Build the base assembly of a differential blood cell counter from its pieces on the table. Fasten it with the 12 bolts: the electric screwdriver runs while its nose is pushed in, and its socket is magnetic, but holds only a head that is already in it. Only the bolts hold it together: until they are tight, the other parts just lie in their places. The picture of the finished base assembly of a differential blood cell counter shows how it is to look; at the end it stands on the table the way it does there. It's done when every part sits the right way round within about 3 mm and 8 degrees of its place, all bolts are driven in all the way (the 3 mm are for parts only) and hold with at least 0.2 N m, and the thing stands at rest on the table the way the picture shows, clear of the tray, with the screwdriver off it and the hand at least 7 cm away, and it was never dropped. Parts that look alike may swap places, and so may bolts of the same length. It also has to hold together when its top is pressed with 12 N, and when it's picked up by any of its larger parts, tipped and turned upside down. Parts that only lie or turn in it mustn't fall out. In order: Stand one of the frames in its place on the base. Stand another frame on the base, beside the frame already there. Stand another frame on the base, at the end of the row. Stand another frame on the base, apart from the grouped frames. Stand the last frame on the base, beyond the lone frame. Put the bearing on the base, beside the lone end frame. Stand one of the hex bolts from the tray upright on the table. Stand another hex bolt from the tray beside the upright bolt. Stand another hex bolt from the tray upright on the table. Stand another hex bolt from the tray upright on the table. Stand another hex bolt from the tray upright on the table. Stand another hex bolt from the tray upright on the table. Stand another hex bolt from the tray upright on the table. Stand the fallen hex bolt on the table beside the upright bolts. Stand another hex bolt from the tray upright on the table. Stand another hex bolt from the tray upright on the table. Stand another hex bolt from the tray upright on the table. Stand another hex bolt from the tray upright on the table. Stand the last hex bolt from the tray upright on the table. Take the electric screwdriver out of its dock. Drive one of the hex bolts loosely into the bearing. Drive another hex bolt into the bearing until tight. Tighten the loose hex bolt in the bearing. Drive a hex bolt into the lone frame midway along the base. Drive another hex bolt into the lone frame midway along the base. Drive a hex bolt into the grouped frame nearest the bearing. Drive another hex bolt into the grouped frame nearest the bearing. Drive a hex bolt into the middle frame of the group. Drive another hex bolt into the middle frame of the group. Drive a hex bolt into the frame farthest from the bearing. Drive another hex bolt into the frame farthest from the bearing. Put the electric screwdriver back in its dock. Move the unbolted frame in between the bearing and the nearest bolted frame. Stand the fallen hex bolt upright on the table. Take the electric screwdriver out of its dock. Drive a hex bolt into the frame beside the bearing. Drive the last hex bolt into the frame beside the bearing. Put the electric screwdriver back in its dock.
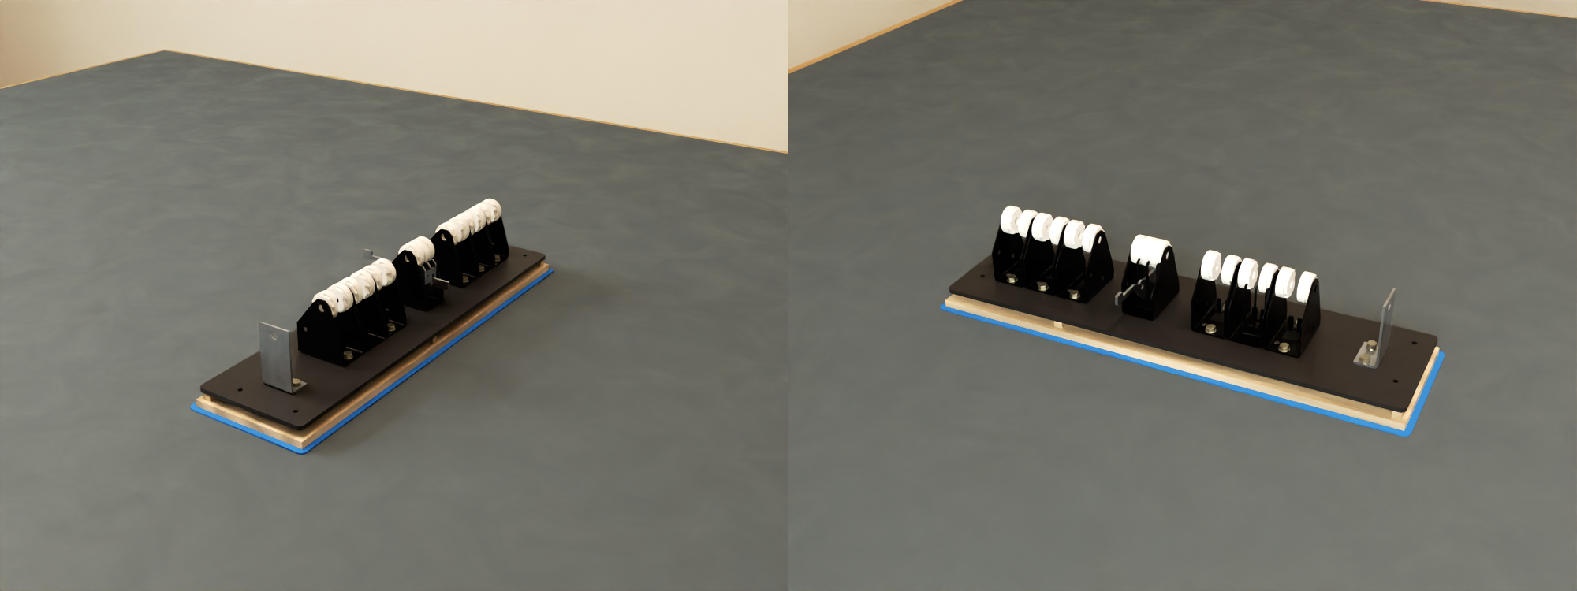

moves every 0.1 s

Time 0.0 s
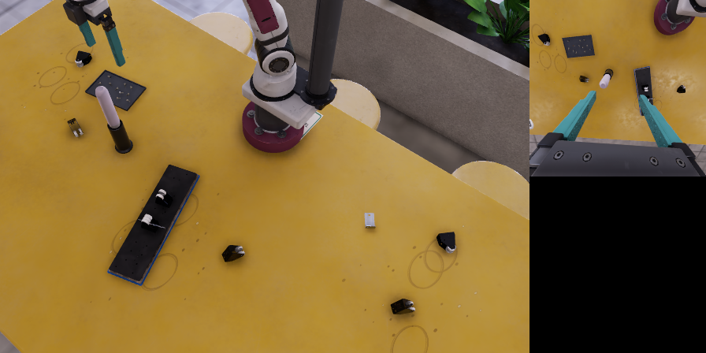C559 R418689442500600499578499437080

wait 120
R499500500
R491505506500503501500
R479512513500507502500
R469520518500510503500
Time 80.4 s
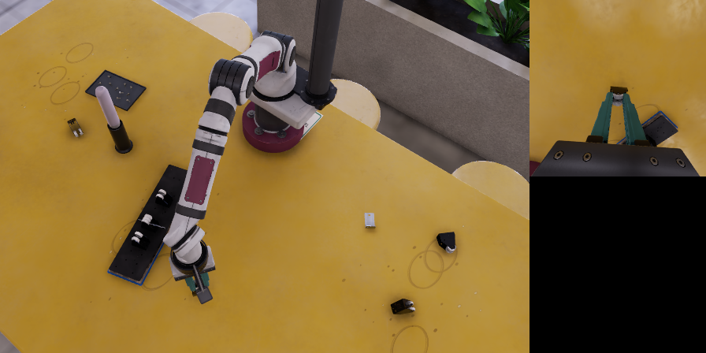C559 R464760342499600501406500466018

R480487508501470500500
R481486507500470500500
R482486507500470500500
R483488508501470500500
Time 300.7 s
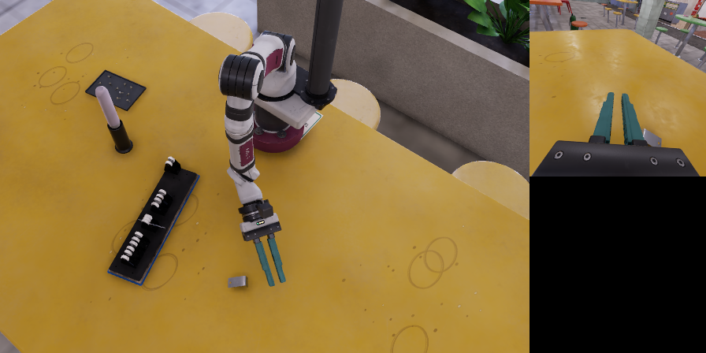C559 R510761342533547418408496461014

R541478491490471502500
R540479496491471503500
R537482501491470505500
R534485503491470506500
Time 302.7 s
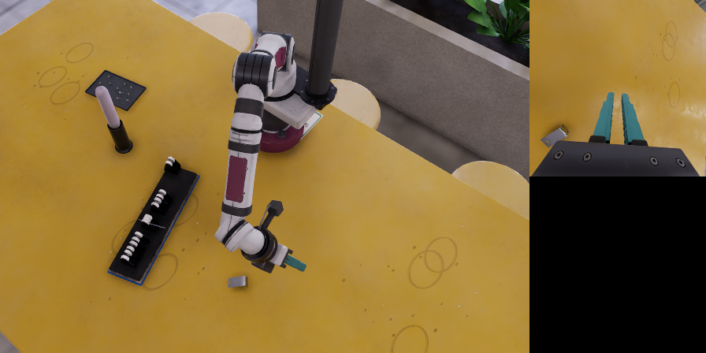C559 R518760351548587507577462448014

R458503485492481522500
R456500482492482523500
R455496479491483523500
R454492477491484523500
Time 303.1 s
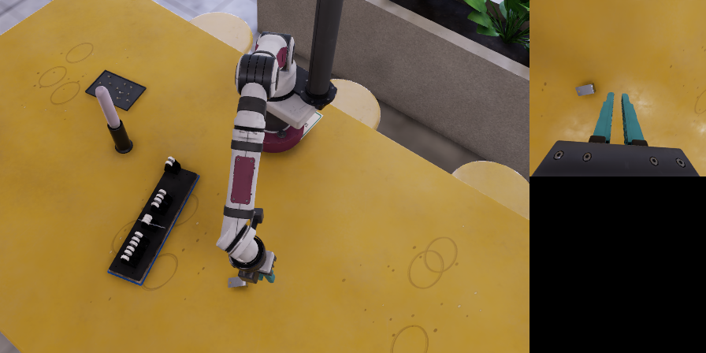C559 R499759344517598505595484474014

R462490479493487519500
R474492484495491514500
R486495491497495508500
R495498496
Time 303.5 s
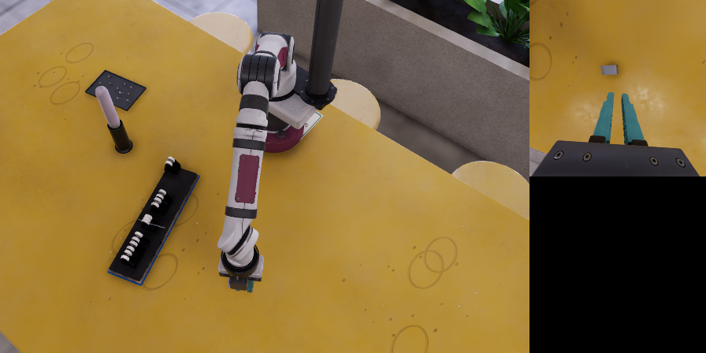C559 R490756338501600500599499485014

hold
hold
hold
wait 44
R501502502501497501521
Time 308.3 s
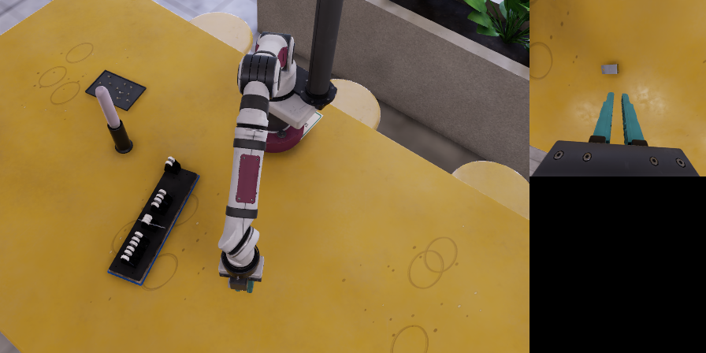C559 R490756338500600500599500486014

R502506506503491504500
R503509510505483507500
R503512513507477509500
R502512514508474510500
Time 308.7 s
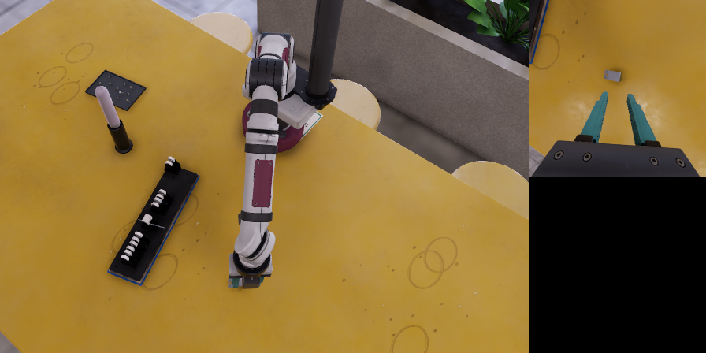C559 R491760342489599506599510511035

R501511514509473510500
R501510513509473509500
R501509511510473509500
R501508509510473509500
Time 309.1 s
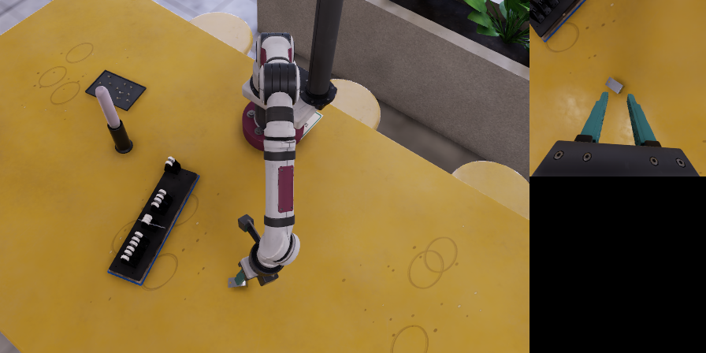C559 R491764347473596512585518550035

R501506507510473510500
R501505506510473509500
R501505505510473509500
R501504503510473509500
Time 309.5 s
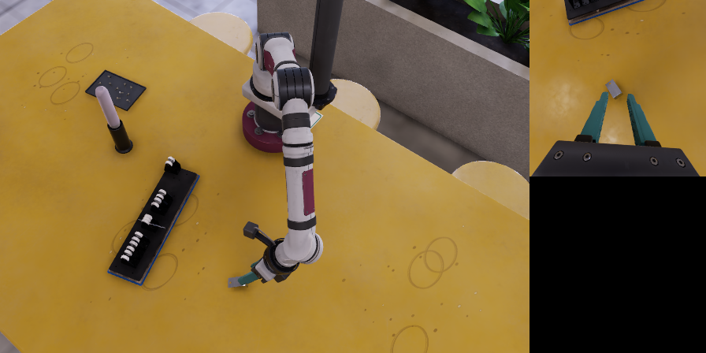C559 R491766350457589511557518580035

R502503502511473509500
R503502501511474509500
R503502500511474509500
R503502499510475509500
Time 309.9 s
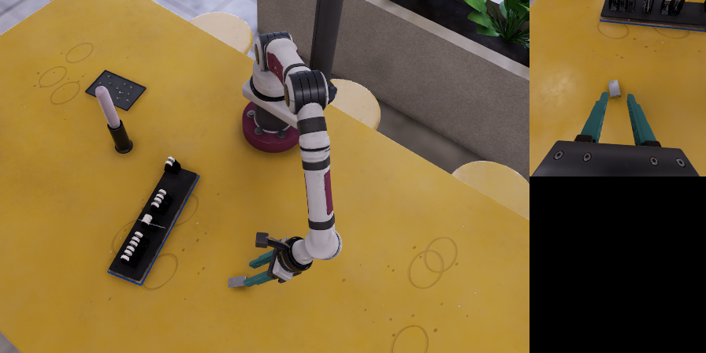C559 R492767350442582505521509597035

R503503498510477508500
R502503498508481507500
R500503499505489504500
R499503499502495502500
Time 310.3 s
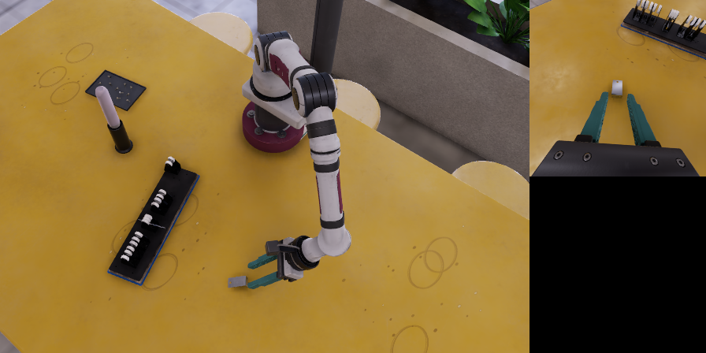C559 R493769349435576499499500600035

hold
hold
hold
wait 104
R500500501499503498500
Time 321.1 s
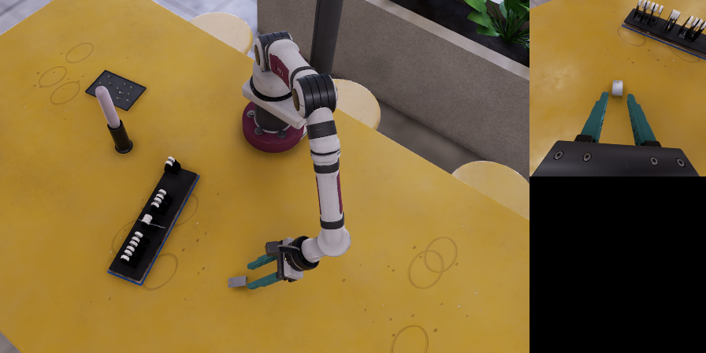C559 R493769349435576499498500600035

R502499503499509493500
R504498504498514488500
R506497503496518484500
R508495500495520482500
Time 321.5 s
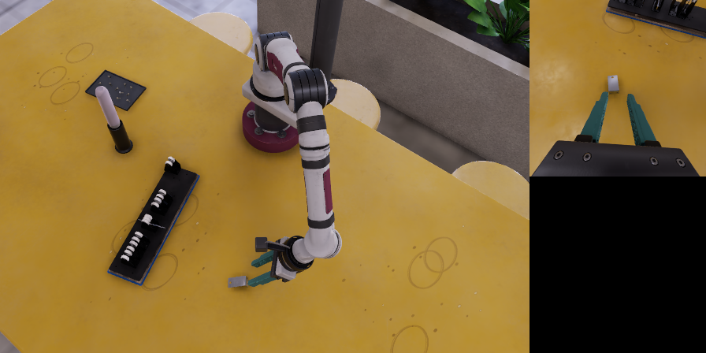C559 R494768351451587508519503598035

R511493496494521481500
R513489492493520480479
R514486488493519480500
R514483483492518480500
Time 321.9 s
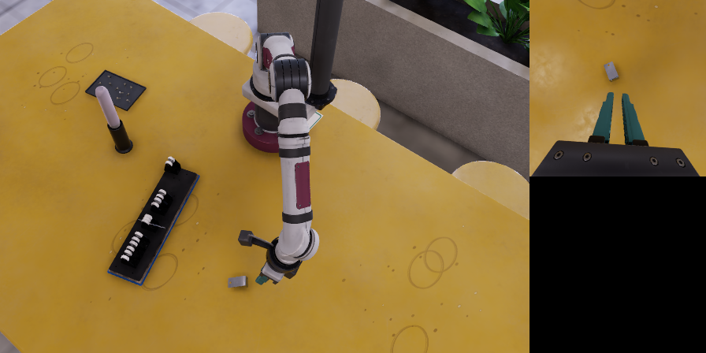C559 R500763347479597509547502588014

R514482480491517480500
R511482481492514484500
R507486486494510489500
R504492492497505494500
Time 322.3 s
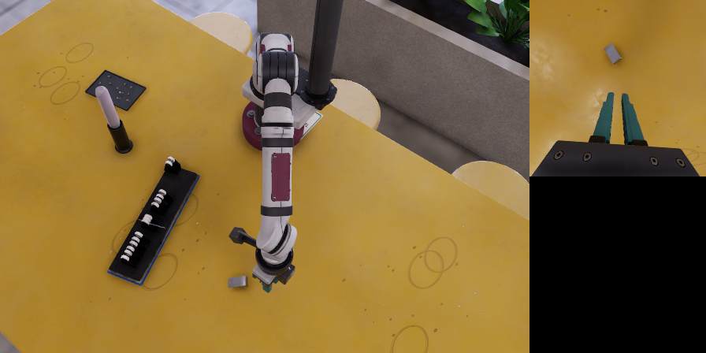C559 R504757340499600501562500579014

R502497497498502497500
R501499499
hold
hold
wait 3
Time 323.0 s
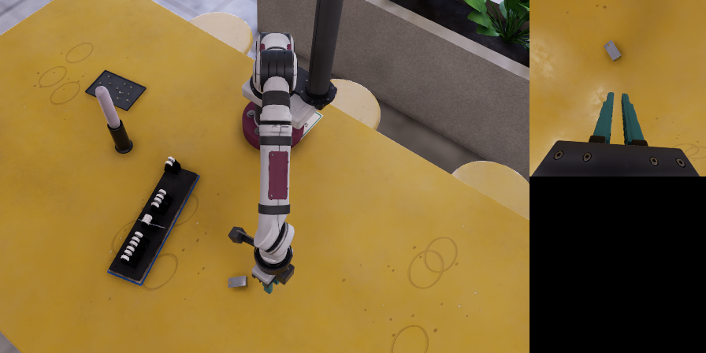C559 R504756340501600500562500578014

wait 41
R499502502501499501521
R496508509504494506500
R493515516507489512500
R490518521509485517500
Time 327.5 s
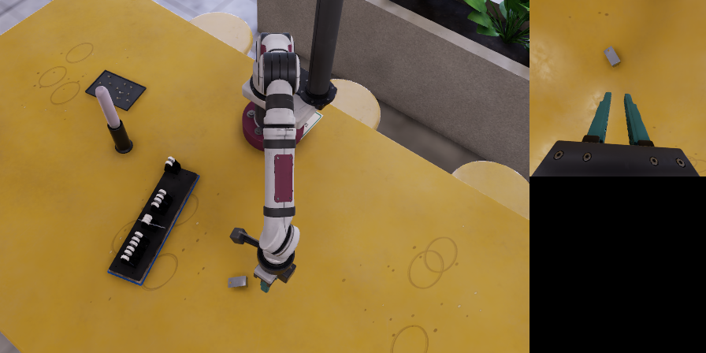C559 R503759343493600505556500583031

R487518521509482520500
R486516517508480522500
R486512512508479522500
R487508507507478521500
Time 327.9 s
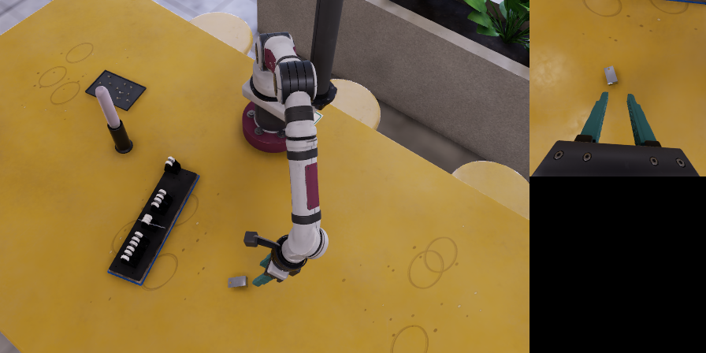C559 R497766350462592510531503595035

R489506503506478520500
R491504498504480518500
R494503496503483516500
R495504496502489510500
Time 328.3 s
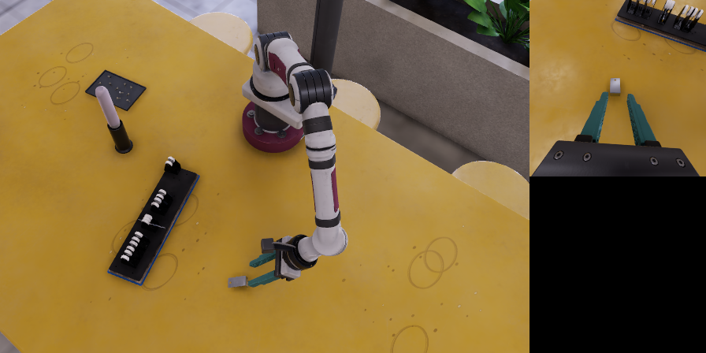C559 R493768350439579501503501600035

R496504498501494505500
hold
hold
hold
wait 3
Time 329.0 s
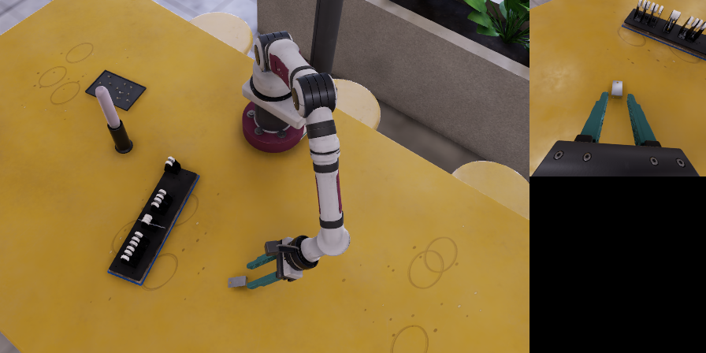C559 R492769349435576499498500600035

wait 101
R501499501499505496500
R502498503498511491500
R504497504497516487500
R506496502496519484500
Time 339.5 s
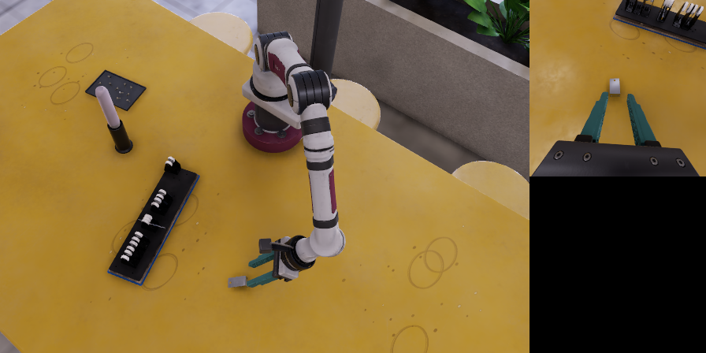C559 R493768351444583505511502599035

R510494498495520481500
R512493495494521480479
R514490491493520480500
R515487487492519480500
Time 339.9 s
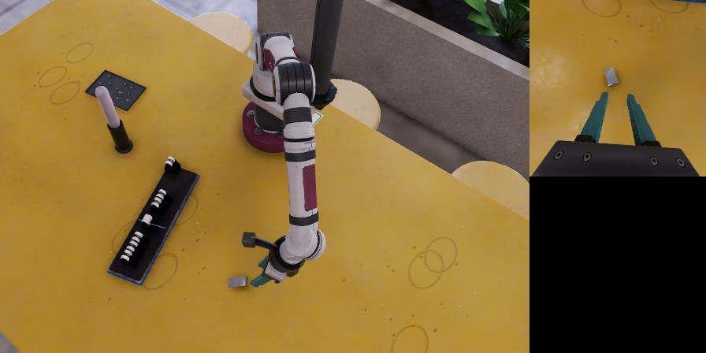C559 R498765349470595510539503592031

R515482483492518480500
R513479482492517481500
R510482484493513485500
R506488489495508490500
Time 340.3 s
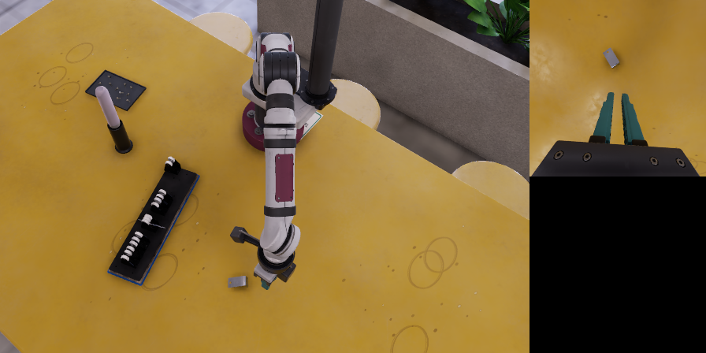C559 R504758342496600503560500580014

R502495494497504495500
hold
R500500500
hold
hold
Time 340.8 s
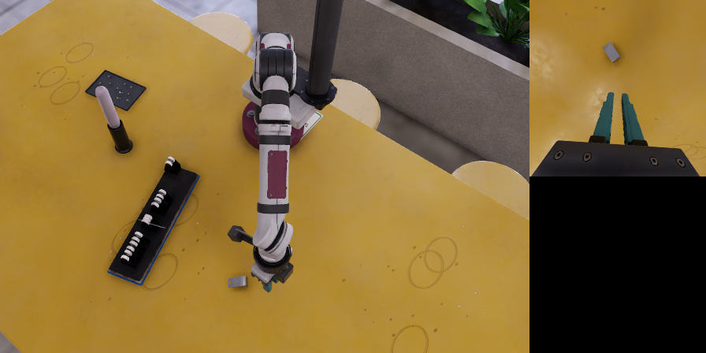C559 R504756341501600500563499578014

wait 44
R498504503502497503521
R496511509505492509500
R493517515507487514500
R489519518509483518500
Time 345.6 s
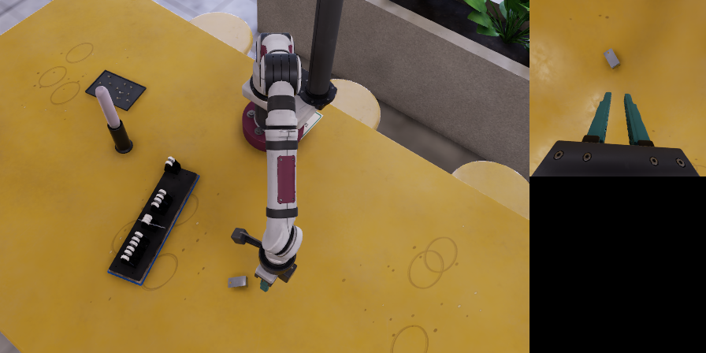C559 R502760344490599505554501584031

R486517518509481521500
R485514515508480522500
R486510511507479521500
R488507506506479521500
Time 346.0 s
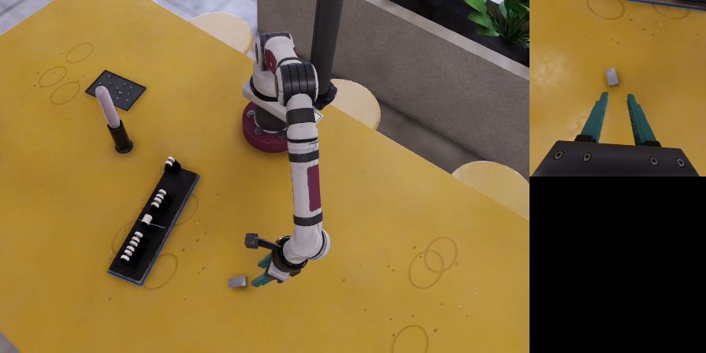C559 R496766350460591509528503596035

R490504502505479520500
R492504498504480518500
R494504496503485513500
R496504497501491507500
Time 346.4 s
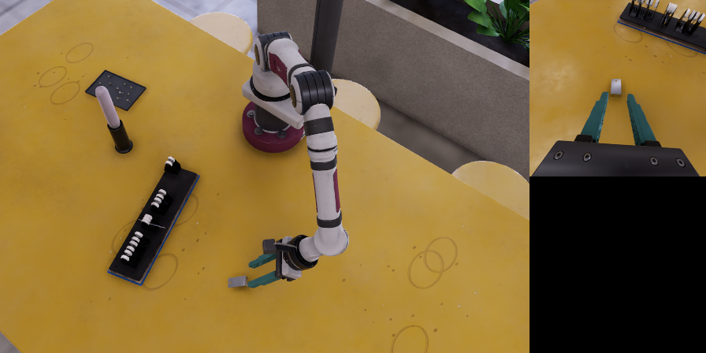C559 R493768350437578500501501600035

R497503499500496503500
hold
hold
hold
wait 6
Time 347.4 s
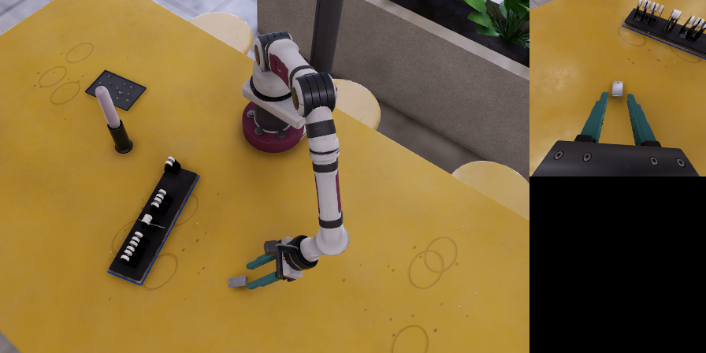C559 R492769349435576498498501600035

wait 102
R501499501500505496500
R502499503499511492500
R505498504497516487500
R507496503496519483500
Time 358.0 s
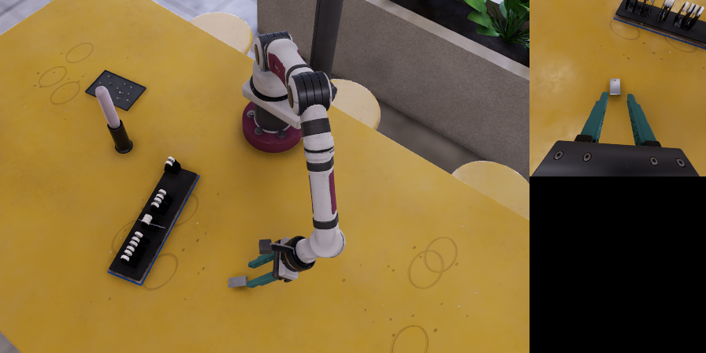C559 R493769350444582505511502599035

R510494499495521481500
R513492496494521481479
R514489491493520480500
R514486487492519480500
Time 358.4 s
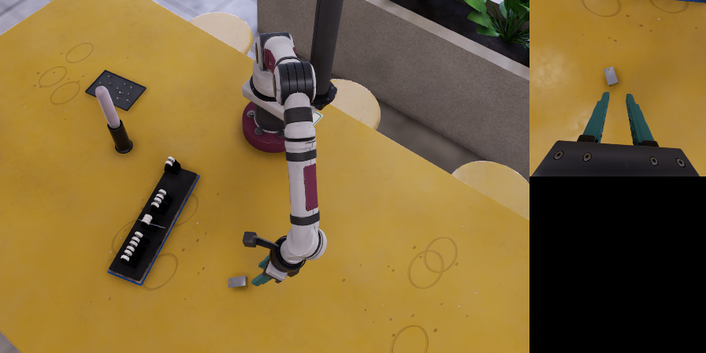C559 R498765349470595510540503592024

R513481483492518480500
R512478482492516481500
R509481484493512485500
R506488489495508490500
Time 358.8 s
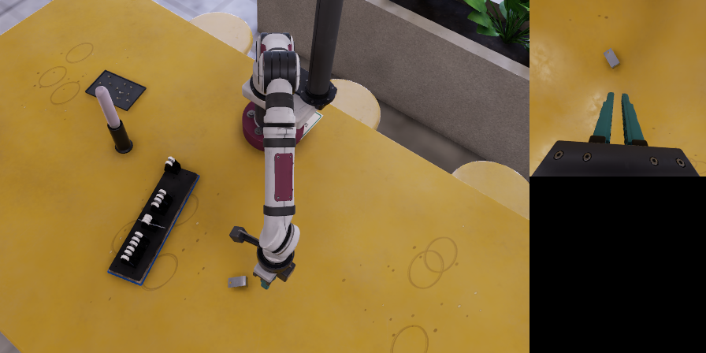C559 R503757342496600503559500580014

R503494494497504495500
hold
hold
hold
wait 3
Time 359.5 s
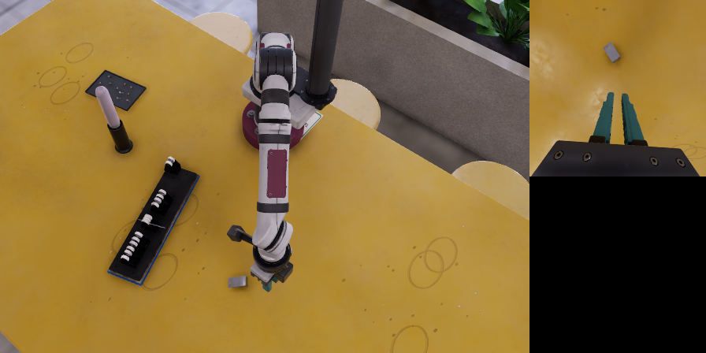C559 R504756341501600500562499578014

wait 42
R498504504502498503521
R495512512505493509500
R492518518508487514500
R489519520509483518500
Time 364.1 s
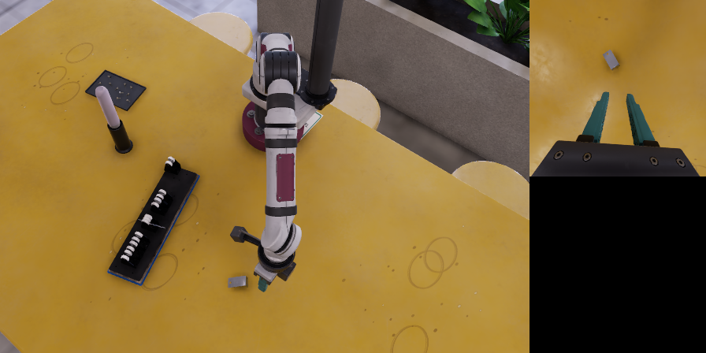C559 R502760345490599506554501584035

R487517519509481521500
R486514515508479522500
R486510510508479521500
R488507504507478521500
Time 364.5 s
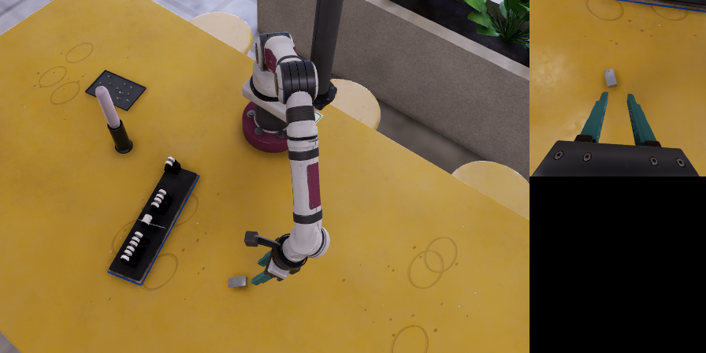C559 R496766351460591510528502596035

R490505500505479520500
R492504497504480518500
R494504496503485513500
R496505497501491508500
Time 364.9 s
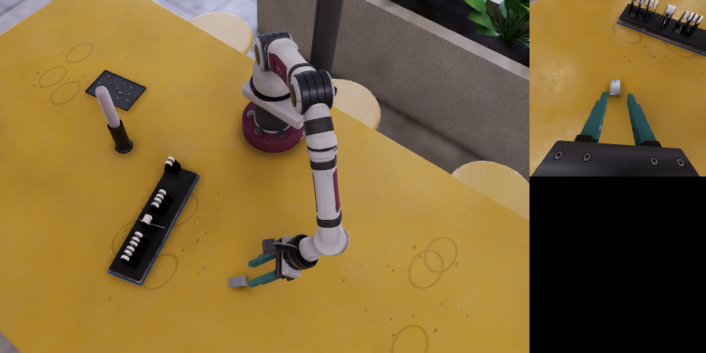C559 R493768350437578501501500600035

R497504498500496503500
hold
hold
hold
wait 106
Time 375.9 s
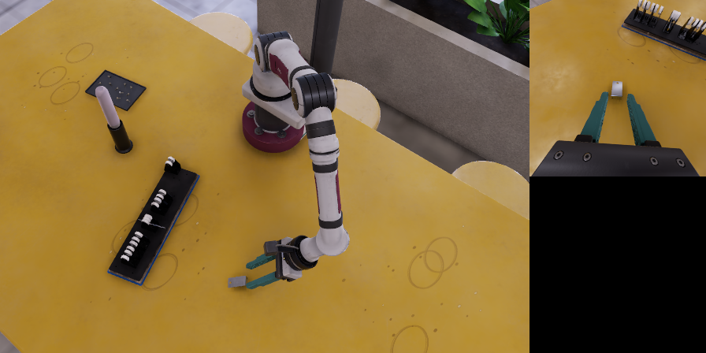C559 R492769349435576499498500600035

R500500500500501500500
R501499502499506496500
R503499504498512490500
R505497503497517485500
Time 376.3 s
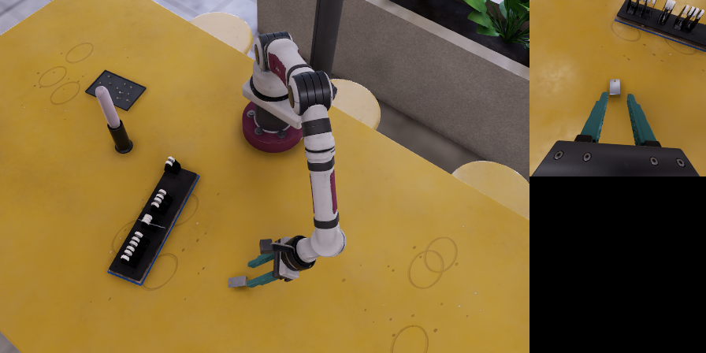C559 R493769351442582504509501600035

R508496501496519483500
R511493498495520482500
R513491495494520481479
R514488490493520480500
